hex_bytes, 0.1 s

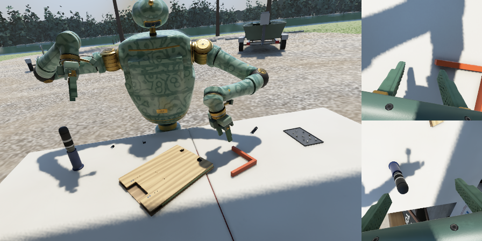R -437 211 724, -1 91 -42, 55 -35 -76, 110. L 159 468 768, 26 96 13, 46 0 -89, 56. Base. Camera 534, -4 44 90, 100 9 0

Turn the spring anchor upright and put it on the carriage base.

8008008008008008000008FF8108608CE8715E96CF800800800
